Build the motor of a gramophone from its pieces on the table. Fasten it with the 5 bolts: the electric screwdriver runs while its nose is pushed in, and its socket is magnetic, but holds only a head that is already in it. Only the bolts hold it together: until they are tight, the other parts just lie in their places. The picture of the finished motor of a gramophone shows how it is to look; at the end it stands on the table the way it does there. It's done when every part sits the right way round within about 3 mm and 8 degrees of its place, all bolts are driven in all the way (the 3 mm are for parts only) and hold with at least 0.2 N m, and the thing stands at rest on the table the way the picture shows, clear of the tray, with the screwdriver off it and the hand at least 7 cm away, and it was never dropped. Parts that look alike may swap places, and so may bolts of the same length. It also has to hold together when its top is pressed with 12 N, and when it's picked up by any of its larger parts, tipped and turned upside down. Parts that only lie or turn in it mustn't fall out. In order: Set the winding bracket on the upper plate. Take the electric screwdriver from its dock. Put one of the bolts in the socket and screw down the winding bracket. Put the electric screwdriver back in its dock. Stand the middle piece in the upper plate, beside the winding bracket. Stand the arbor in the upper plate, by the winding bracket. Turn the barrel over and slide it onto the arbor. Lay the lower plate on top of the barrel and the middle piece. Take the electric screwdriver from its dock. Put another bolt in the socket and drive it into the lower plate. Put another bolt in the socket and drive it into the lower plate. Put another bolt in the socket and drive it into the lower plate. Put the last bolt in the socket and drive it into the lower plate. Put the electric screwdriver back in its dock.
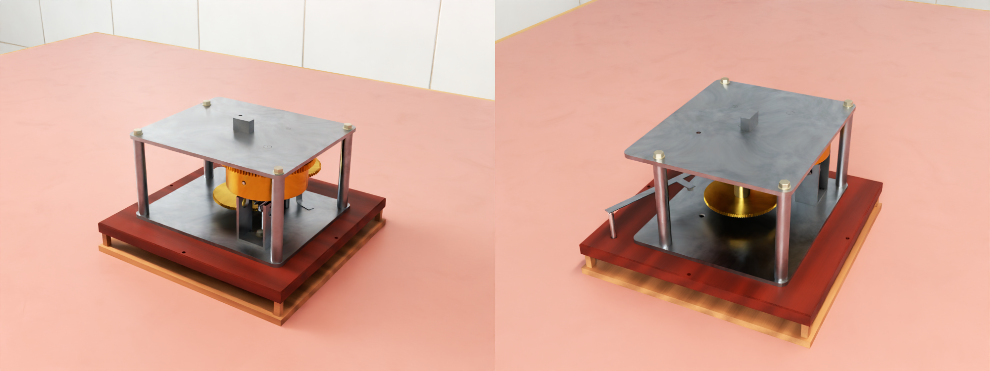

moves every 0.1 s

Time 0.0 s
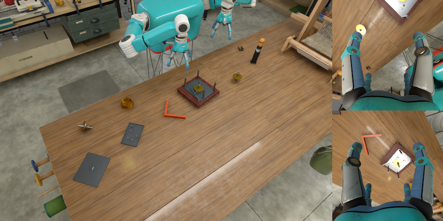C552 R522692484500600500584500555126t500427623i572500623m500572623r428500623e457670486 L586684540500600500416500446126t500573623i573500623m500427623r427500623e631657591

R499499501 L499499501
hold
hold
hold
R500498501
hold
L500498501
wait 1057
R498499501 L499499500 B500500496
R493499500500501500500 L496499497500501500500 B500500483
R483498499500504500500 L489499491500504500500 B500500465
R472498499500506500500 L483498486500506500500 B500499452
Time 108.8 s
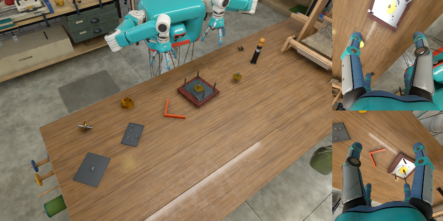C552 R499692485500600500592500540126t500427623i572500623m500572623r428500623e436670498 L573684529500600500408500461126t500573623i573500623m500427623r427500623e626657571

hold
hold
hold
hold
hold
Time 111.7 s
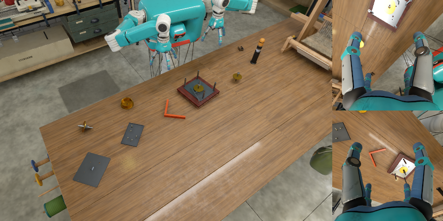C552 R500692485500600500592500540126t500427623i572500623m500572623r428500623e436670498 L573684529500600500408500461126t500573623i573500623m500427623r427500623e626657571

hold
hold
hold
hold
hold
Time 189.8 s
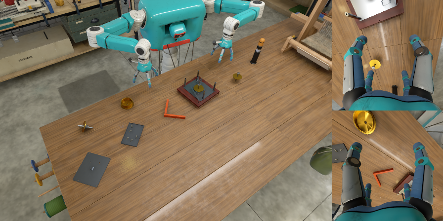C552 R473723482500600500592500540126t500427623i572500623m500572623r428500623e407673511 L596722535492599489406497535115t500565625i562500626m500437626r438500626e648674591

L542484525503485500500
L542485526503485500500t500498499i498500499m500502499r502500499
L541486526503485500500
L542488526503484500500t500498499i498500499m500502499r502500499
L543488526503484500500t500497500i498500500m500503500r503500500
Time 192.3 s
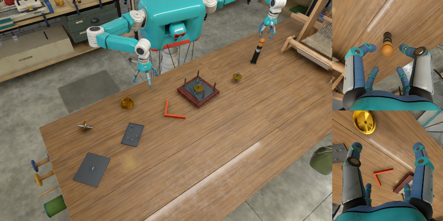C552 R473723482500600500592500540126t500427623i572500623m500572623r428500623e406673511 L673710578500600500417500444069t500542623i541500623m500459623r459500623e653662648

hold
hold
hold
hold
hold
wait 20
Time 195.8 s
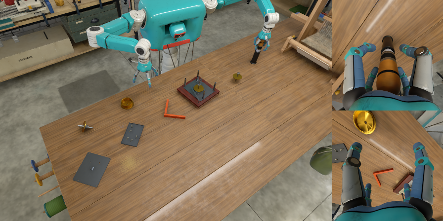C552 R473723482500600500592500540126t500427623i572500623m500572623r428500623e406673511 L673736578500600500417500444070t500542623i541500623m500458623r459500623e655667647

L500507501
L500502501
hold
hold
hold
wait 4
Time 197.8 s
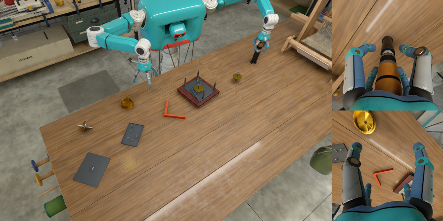C552 R473723482500600500592500540126t500427623i572500623m500572623r428500623e406673511 L673738579500600500417500444065t500539623i539500623m500461623r461500623e655668647

Lt500488500i488500500m500512500r512500500
Lt500488500i488500500m500513500r513500500
Lt500488500i488500500m500513500r513500500
Lt500495500i495500499m500505499r505500499
Lt500492497i487500495m500513495r513500495
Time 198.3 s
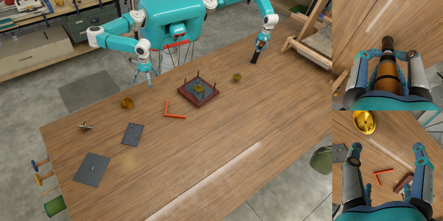C552 R473723482500600500592500540126t500427623i572500623m500572623r428500623e406673511 L673738579500600500417500444034t500524623i524500623m500476623r476500623e655668647

Lt500484492i476500488m500523487r524500487
Lt500476487i468500480m500533479r533500479
Lm500531481r532500480
Lt500478488i470500482r531500481
hold
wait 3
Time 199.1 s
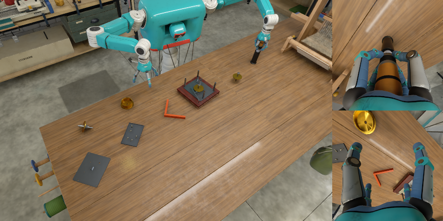C552 R473723482500600500592500540126t500427623i572500623m500572623r428500623e406673511 L673739579500600500417500444029t500521622i521500622m500479622r479500622e655668647

hold
hold
Li470500481
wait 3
Lt500478487
hold
Lm500530482
Li470501481r531501481
Li470501481r531501481
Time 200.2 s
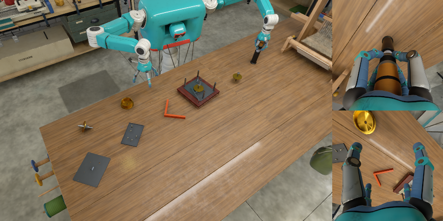C552 R473723482500600500592500540126t500427623i572500623m500572623r428500623e406673511 L673739579500600500417500444029t500521622i521500622m500479622r479500622e655668647

Li470501481r531501481
Li470501481r531501481
Li470501481r531501481
Li470501481r531501481
Li470501481r530501481
Li470501481r530501482
Li470501481r530501482
Li470501481r530501482
Li470501481r530501482
Li470501481r530501482
Li470501481r530501482
Li470501481r530501482
Li470501481r530501482
Li470501481r530501482
Li470501481r530501482
Li470501481r530501482
Li470501481r530501482
Li470501481r530501482
Li470501481r530501482
Li470501481r530501482
Li470501481r530501482
Li470501481r530501482
Li470501481r530501482
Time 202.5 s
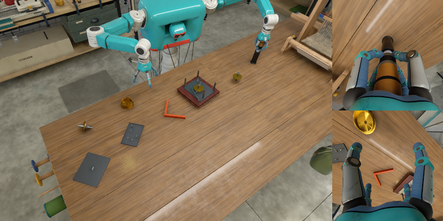C552 R473723482500600500592500540126t500427623i572500623m500572623r428500623e406673511 L673739579500600500417500444029t500521622i521500622m500479622r479500622e655668647

Li470501481r530501482
Li470501481r530501482
Li470501481r530501482
Li470501481r530501482
Li470501481r530501482
Li470501481r530501482
Li470501480r530501482
Li470501480r530501482
Li470501480r530501482
Li470501480r530501482
Li470501480r530501482
L500491501i470501480r530501482
L500482501i470501480r530501482
L500470501i470501481r530501482
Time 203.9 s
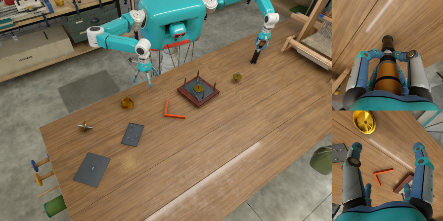C552 R473723482500600500592500540126t500427623i572500623m500572623r428500623e406673511 L673737579500600500417500444029t500521622i521500621m500479622r479500622e654667647

L499462501i470501480r530501482
L499458501i470501480r530501482
L500458500i470501480r530501482
L500459499i470501481r530502483
L500461500i470501481r530502483
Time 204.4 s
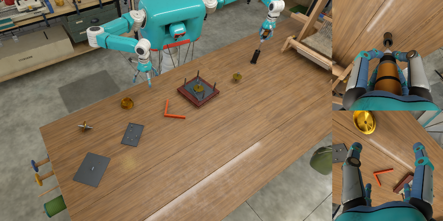C552 R473723482500600500592500540126t500427623i572500623m500572623r428500623e406673511 L674715579500600500417500444029t500521622i521500621m500479622r479500622e653663648

L499468501i470501481r530502482
L499477502i470501481r530502482
L500486501i470502481r530502482
L500493501i470502481r530502482
Li470502481r530502482
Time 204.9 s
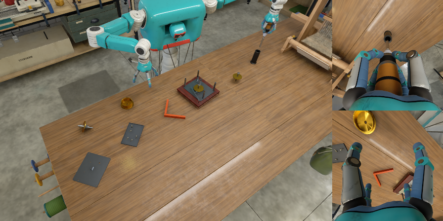C552 R473723482500600500592500540126t500427623i572500623m500572623r428500623e406673511 L674705579500600500417500444029t500521622i521500621m500479622r479500622e653662648

Li470502481r530502482
Li470502481r530502482
Li470502481m499530482r530502482
Li470502481m499530482r530502482
Li470502481m499530482r530502482
Li470502481m499530482r530502482
Li470502481m499530482r530502482
Li470502481m499530482r530502482
Li470502481m499530482r530502482
Li470502481m499530482r530502482
Li470502481m499530482r530502482
Li470502481m499530482r530502482
Li470502481m499530482r530502482
Li470502481m499530482r530502482
Li470502481m499530482r530502482
Li470502481m499530482r530502482
Li470502481m499530482r530502482
Li470502481m499530482r530502482
Li470502481m499530482r530502482
Li470502481m499530482r530502482
Li470502481m499530482r530502482
Li470502481m499530482r530502482
Li470502481m499530482r530502482
Li470502481m499530482r530502482
Li470502481m499530482r530502482
Li470502481m499530482r530502482
Li470502481m499530482r530502482
Li470502481m499530482r530502482
Li470502481m499530482r530502482
Li470502481m499530482r530502482
Li470502481m499530482r530502482
Li470502481m499530482r530502482
Li470502481m499530482r530502482
Li470502481m499530482r530502482
Li470502481m499530482r530502482
Li470502481m499530482r530502482
Li470502481m499530482r530502482
Li470502481m499530482r530502482
Li470502481m499530482r530502482
Li470502481m499530482r530502482
Li470502481m499530482r530502482
Li470502481m499530482r530502482
Li470502481m499530482r530502482
Li470502481m499530482r530502482
Li470502481m499530482r530502482
Li470502481m499530482r530502482
Li470502481m499530482r530502482
Li470502481m499530482r530502482
Li470502481m499530482r530502482
Li470502481m499530482r530502482
Li470502481m499530482r530503482
Li470502481m499530482r530503482
Li470502481m499530482r530503482
Li470502481m499530482r530503482
Li470502481m499530482r530503482
Li470502481m499530482r530503482
Li470502481m499530482r530503482
Li470503481m499530482r530503482
Li470503481m499530482r530503482
Li470503481m499530482r530503482
Li470503481m499530482r530503482
Li470503481m499530482r530503482
Li470503481m499530482r530503482
Li470503481m499530482r530503482
Li470503481m499530482r530503482
Li470503481m499530482r530503482
Li470503481m499530482r530503482
Li470503481m499530482r530503482
Li470503481m499530482r530503482
Li470503481m499530482r530503482
R500498500 Li470503481m498530482r530503482 B500500503
R503498500500499500500 L500497504i470503481m498530482r530503482 B500500508
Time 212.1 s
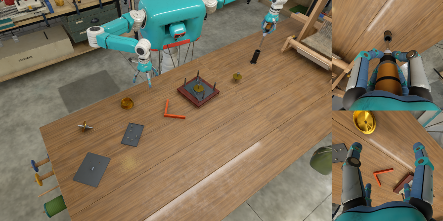C552 R473723482500600500592500540126t500427623i572500623m500572623r428500623e407673511 L674705579500600500417500444029t500521622i521500621m500479622r479500622e653662648

R507498499500498500500 L501497510500499500500i470503481m498530482r530503482 B500500516
R511498498500498500500 L502497517500497500500i470503481m498530482r530503482 B500500523
R513499498500497500500 L502497520499497500500i470503481m498530482r530503482 B500501529
R514499499500497500500 L502498518499497500500i470503481m498530482r530503482 B500502535
R514499499500497500500 L503498516500497500500i470503481m498530482r530503482 B500503541
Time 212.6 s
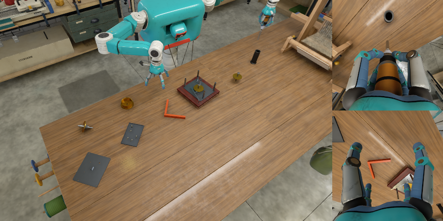C552 R490723478500600500585500552126t500427623i572500623m500572623r428500623e421675498 L676704601500600500425500434029t500521622i521500621m500479622r479500622e645659666

R514498499 L503498516i470503481m498530482r530503482 B500504546
R514498501500498500500 L502498517500498500500i470503481m498530482r530503482 B500506551
R513499502500497500500 L501497516500497500500i470503481m498530482r530503482 B500507556
R513499502 L501497515500497500500i470503481m498530482r530503482 B500509560
R512498503500498499500 L500497514500498500500i470503481m498530482r530503482 B500511564
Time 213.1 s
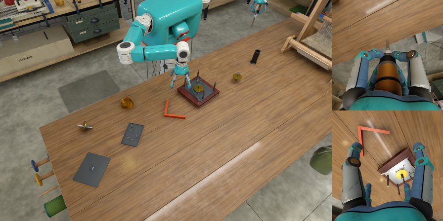C552 R528723477500600501568500574126t500427623i572500623m500572623r428500623e452676479 L672705646500600500447500415028t500521622i521500621m500479622r479500622e624656696

R511498504500498499500 L499497514500498500500i470503481m498530482r530503482 B500513568
R510498505499498500500 L500498513i470503481m498530482r530503482 B500515571
R510499506 L500498512500499500500i470503481m498530482r530503482 B501517574
R509499506500499500500 L499497512500498500500i470503481m498530482r530503482 B502520577
R507499506 L499497510i470503481m498530482r530503482 B502522576
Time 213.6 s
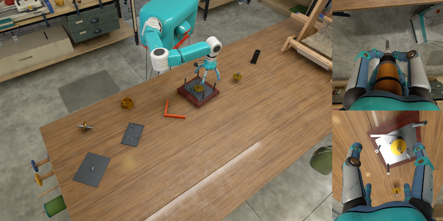C552 R569723489500600500541500591126t500427623i572500623m500572623r428500623e496677467 L652705696500600500476500403028t500521622i520500621m500479622r479500622e590654723

R504498505500499500500 L500497507i470503481m498530482r530503482e498503502 B503524576
R503498506 L500498506i470503481m498530482r530503482 B505527579
R504499507 L500498507i470503481m498530482r530503482 B506529577
R499499503 L504498503i470503481m498530482r530503482 B506531567
R493499496500502500500 L510497495500502500500i470503481m498530482r530503482 B505534561
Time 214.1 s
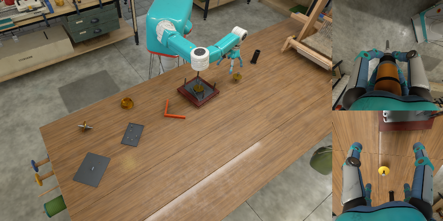C552 R606723515500600500508500600126t500427623i572500623m500572623r428500623e546677468 L617705737500600499509499400028t500521622i520500621m500479622r479500622e548655741

R493499497 L512497496501502500500i470503481m498530482r530503482 B504536560
R496498500500502500500 L508498499501502500500i470503481m498530482r530503482 B503538559
R497498502 L504497501i470503481m498530482r530503482 B503541557
R497498501 L504497502i470503481m498530482r530503482 B503543554
R497499501500501500500 L506498503500501500500i470503481m498530482r530503482 B502545550
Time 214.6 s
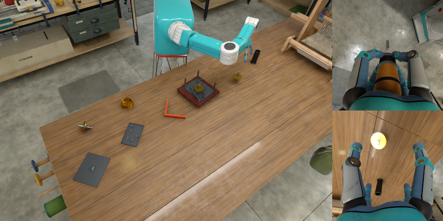C552 R627723539500600500485500599126t500427623i572500623m500572623r428500623e586677480 L586704758500600500532500405028t500521621i520500621m500479622r479500622e515656744

R496499499500502500500 L507498502500502500500i470503481m498530482r530503482 B502547546
R495499497500502500500 L509497500500502500500i470503481m498530482r530503482 B502549540
R495499495501502500500 L512497499500502500500i470503481m498530482r530503482 B501551534
R495498495501502500500 L511498500500502500500i470503481m498530482r530503482 B500553531
R494498495500502500500 L510497500500502499500i470502481m498530482r530503482 B500555525
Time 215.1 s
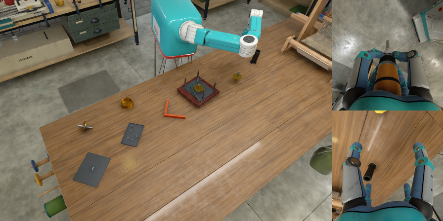C552 R639723563500600501466499594126t500427623i572500623m500572623r428500623e613677496 L557705770500600500550500413028t500521621i520500621m500479622r479500622e491659742

R494498494500503500500 L512497500500503500500i470502481m498530481r530503482 B499557518
R496499492500503500500 L514498500500503500500i470502481m498530481r530503482 B499558512
R496499491500502500500 L513497499500502500500i470502481m498530481r530503482 B498559513
R495498495500501500500 L506496501501501500500i470502481m498530481r530503482 B498560505
R496498492500502500500 L512498499500503500500i470502481m498530481r530503482 B497561499
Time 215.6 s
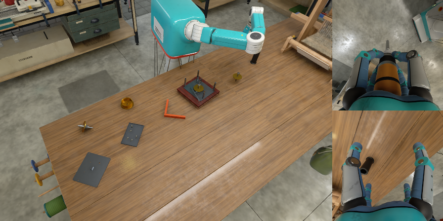C552 R643723572499600500461499592126t500427623i572500623m500572623r428500623e624676502 L550705774500600500554500416028t500521621i520500621m500479622r479500622e485661741

R495498491500502500500 L511497498i470502481m498530481r530503482 B496562498
R496498494500502499500 L506497498500501500500i470502481m498530481r530503482 B492562498
Li470502481m498530481r530503482 B482561501
R500499505500498500500 L489497500501499500500i470502481m498530481r530503482 B467558521
R500497513500496500500 L473496503501496499500i470502481m498530481r530502482 B455557526
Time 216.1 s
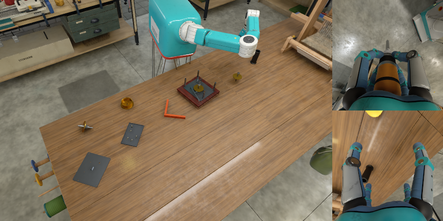C552 R635724563499600500467500594126t500427623i572500623m500572623r428500623e612676494 L554705771499600500549500413028t500521621i520500621m500479622r479500622e487662741

R500496512500497499500 L474497502500496499500i470502481m498530481r530502482 B446555526
R501498505500498500500 L487497499i470502481m498530481r530502482 B440554526
R502500501 L496498498i470502481m498530481r530502482 B438553526
R501499499 L498498498i470502481m498530481r530502482 B439552527
L499498498i470502481m498530481r530502482 B444551527
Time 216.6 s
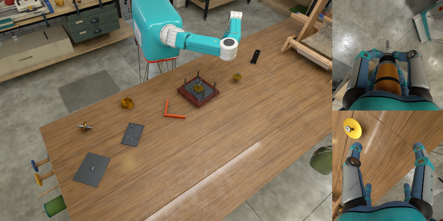C552 R607723557500600500464500593126t500427623i572500623m500572623r428500623e586677489 L519705762500600500552500415028t500521621i520500621m500479622r479500622e454660730

R501498498 L500497497i470502481m498530481r530502482 B452550527
R502499498 L501497497i470502481m498530481r530502482 B464550527
R502499498 L502498498i470502481m498530481r530502482 B478550527
R502500498 L504498499i470502481m498530481r530502482 B489550524
R501500495 L507498498i470502481m498530481r530502482 B493550517
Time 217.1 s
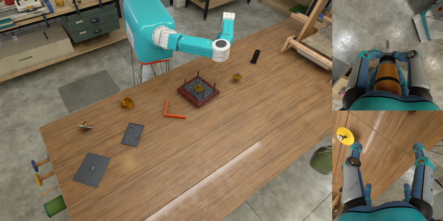C552 R596723554500600500462500592126t500427623i572500623m500572623r428500623e575676486 L502705756500600500554500416028t500521621i520500621m500479622r479500622e437659724

R496498488500502500500 L515498497500502500500i470502481m498530481r530502482 B495551492
R492498470500507500500 L538497490500507500500i470502481m498531481r530502482 B496551470
R490499464500508500500 L547496487500508500500i470502481m498531481r530502482 B495550461
R490499471500506500500 L538497488500506500500i470502481m498531481r530502482 B494549453
R491498479501505500500 L525498488500505500500i470502481m498531481r530502482 B493547455
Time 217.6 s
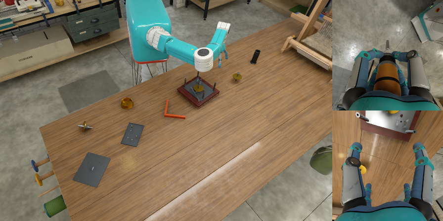C552 R584723527500600500484500599126t500427623i572500623m500572623r428500623e550674463 L541705745500600499533499406028t500520621i520500621m500479622r479500622e470665731

R495498489 L508497492i470502481m498530481r530502482 B493544461
R500498495500500500500 L499497495i470502481m498530481r530502482 B494541456
R498499491499501500500 L505498492i470502481m498531481r530502482 B495540443
R492499483499503500500 L516497484500502500500i470502481m498531481r530502482e515500497 B495538434
R489499482500503500500 L517497481501504500500i470502481m498531481r530502482 B495535432
